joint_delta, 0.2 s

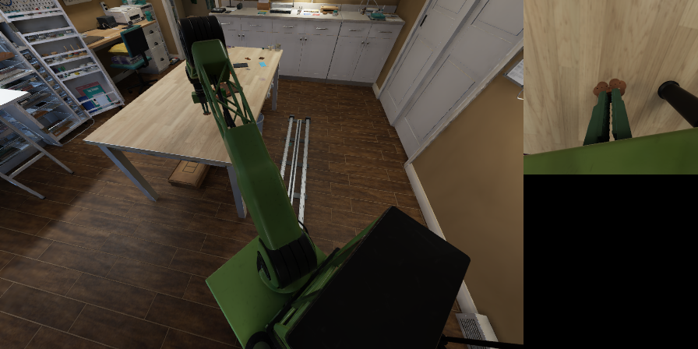R joints 15 54 72 0 54 14, 1015 -252 64, 0 -1 -100, -47 -88 1, 7. Torso joints 555. Base. Camera -2 146 710, 48 -41 -78, -65 -76 0

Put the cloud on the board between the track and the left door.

R513531421503542338498 B500500500
